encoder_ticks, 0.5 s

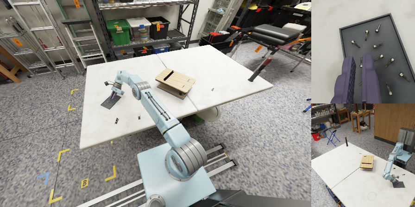R joints -11 80 13 32 0 113 25, 663 303 47, -50 65 -57, 79 61 0, 10. Torso joints 454. Base. Camera 12 159 675, 58 -21 -78, -34 -94 0
1921,2958,2191,2413,2052,3336,2329,10,454,0,0,2048

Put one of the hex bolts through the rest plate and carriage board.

1920,2985,2190,2395,2055,3328,2325,10,454,0,0,2048
